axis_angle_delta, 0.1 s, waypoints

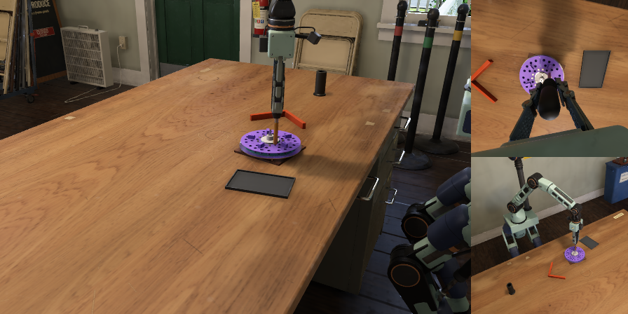R 521 287 151, 1 0 -100, -43 90 -1, 32. Base. Camera 110 1312 509, 42 -81 -42, -89 -46 1

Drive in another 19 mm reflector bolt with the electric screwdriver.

position: 0.0 0.0 -0.1; rotation: 0.41 -0.53 0.74 0.3; gripper: 0.0
base: 0.0 -0.1 0.0
